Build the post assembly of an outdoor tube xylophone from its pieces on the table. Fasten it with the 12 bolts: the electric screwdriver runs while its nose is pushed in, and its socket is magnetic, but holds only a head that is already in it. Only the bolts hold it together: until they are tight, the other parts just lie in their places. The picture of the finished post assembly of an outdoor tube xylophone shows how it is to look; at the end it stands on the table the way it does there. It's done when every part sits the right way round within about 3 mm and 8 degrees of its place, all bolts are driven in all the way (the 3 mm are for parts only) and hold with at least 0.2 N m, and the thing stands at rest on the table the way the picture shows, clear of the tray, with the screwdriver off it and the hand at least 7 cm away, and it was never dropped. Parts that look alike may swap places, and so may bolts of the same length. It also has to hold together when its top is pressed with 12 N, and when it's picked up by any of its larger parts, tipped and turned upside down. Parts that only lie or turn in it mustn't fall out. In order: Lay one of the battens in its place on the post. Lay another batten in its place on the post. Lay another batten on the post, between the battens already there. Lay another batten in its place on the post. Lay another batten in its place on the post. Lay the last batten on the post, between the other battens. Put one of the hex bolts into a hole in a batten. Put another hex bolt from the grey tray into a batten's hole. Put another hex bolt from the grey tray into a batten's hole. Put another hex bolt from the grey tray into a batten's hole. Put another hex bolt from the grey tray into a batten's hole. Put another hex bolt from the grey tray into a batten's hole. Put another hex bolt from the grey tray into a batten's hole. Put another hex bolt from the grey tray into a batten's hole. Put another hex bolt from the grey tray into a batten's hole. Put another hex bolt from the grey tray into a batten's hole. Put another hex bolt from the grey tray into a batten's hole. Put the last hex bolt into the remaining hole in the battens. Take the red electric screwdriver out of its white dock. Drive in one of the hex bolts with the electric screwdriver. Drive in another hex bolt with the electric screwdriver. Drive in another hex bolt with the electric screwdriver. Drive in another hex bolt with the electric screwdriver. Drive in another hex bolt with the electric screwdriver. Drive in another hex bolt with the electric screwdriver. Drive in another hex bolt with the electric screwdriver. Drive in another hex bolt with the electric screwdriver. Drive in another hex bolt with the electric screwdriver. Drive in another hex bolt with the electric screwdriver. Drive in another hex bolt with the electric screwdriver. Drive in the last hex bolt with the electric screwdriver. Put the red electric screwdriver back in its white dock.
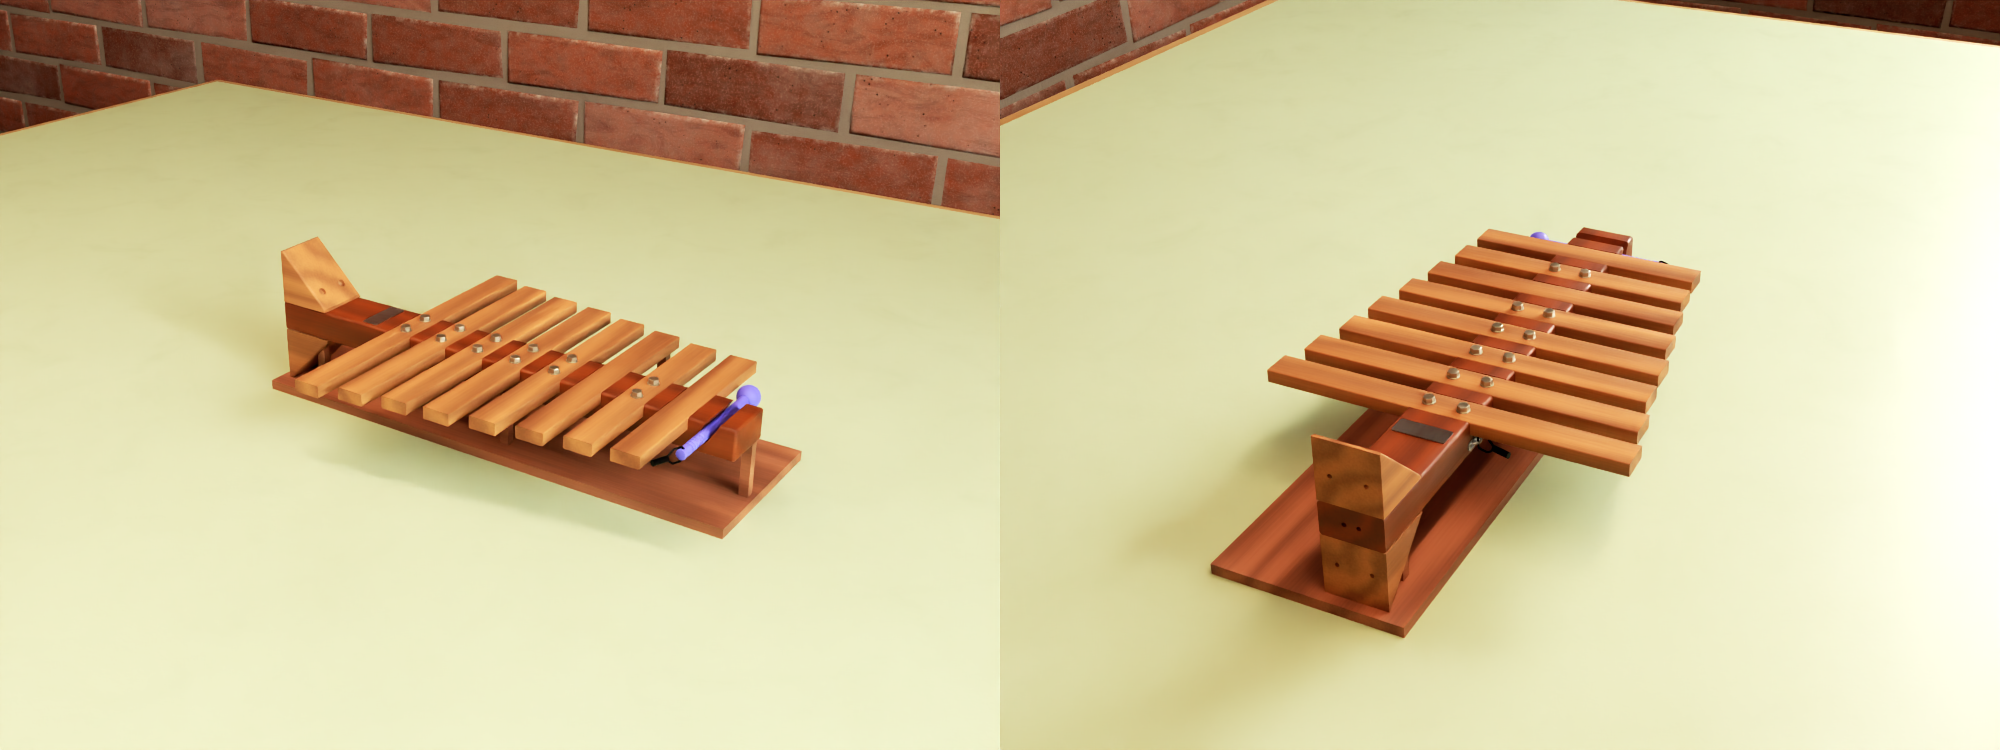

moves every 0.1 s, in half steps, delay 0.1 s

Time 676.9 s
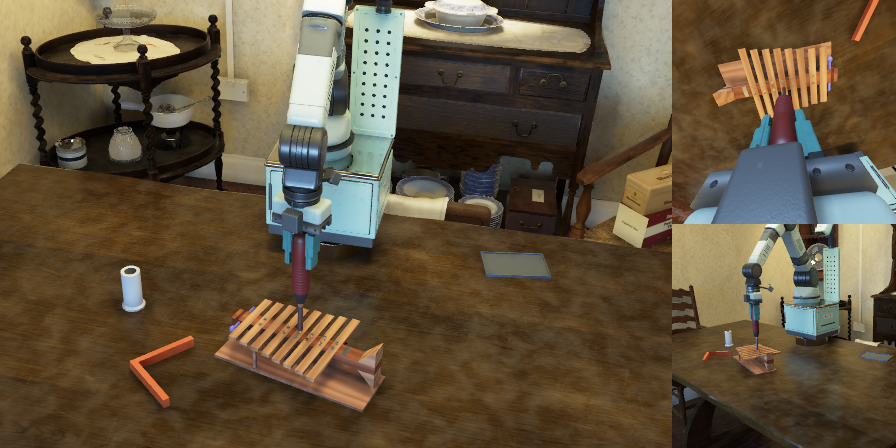C531 R497714568500600500410500544032e506597625

hold
hold
R501508502
hold
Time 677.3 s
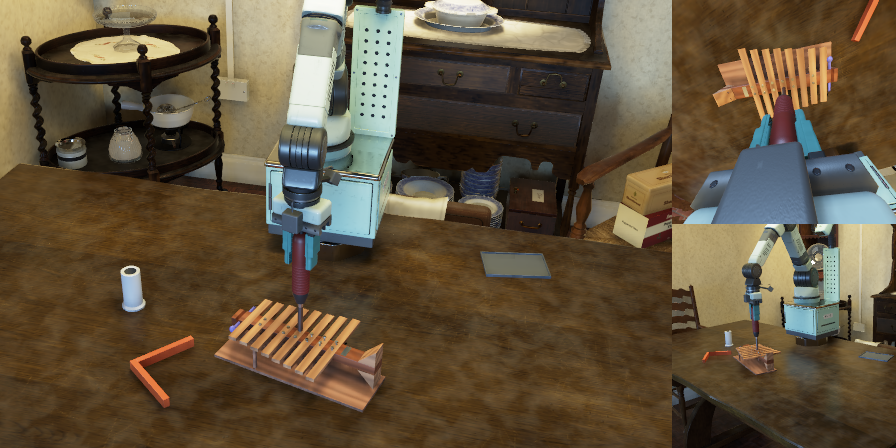C531 R497714568500600500410500544032e506598625

hold
hold
hold
hold
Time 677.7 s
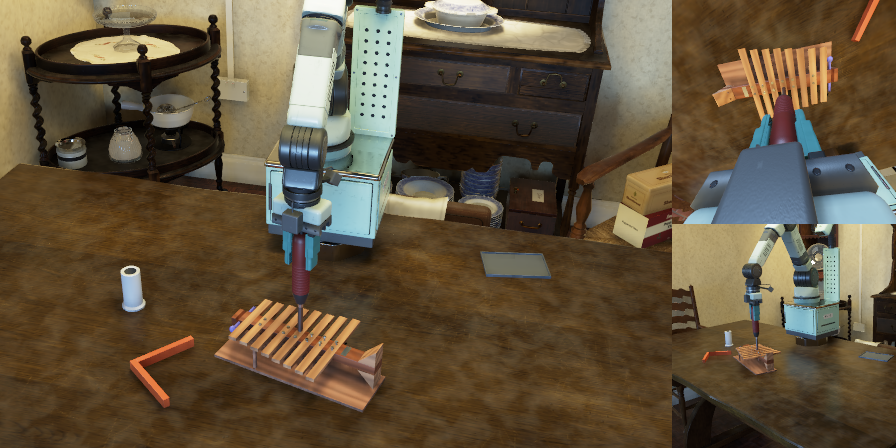C531 R497714568500600499410500544032e506598625

hold
hold
hold
hold
